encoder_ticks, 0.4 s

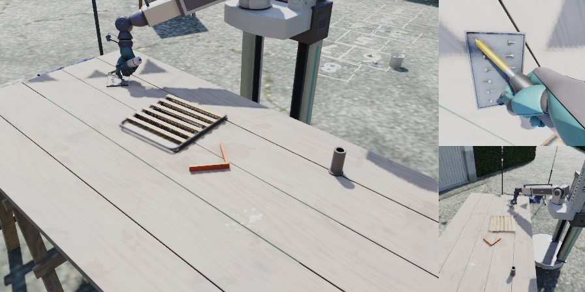R joints 38 71 131 26 -72 125, 597 -298 33, 78 31 -54, -59 12 -80, 0, tips 36 66 101, 19 31 75, 6 29 74, -8 25 73, -21 29 74. Torso joints 691. Base. Camera 1573 1208 853, -61 -56 -56, -68 73 1
2486,2856,131,2342,1233,3470,0,36,66,101,19,31,75,6,29,74,-8,25,73,-21,29,74,691,0,0,2048

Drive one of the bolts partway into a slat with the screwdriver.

2486,2855,133,2339,1231,3472,0,34,70,99,19,32,57,6,31,58,-9,27,54,-17,28,47,691,0,0,2048
